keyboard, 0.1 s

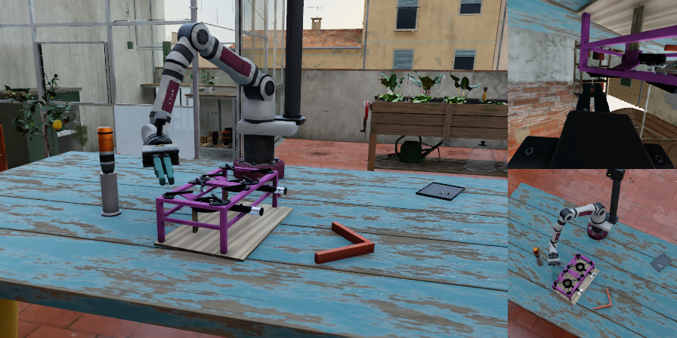R -180 235 858, 29 22 -93, 95 -2 30, 6. Camera 364, 0 24 97, 100 -1 0

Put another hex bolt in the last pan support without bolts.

> f3 s1 x6
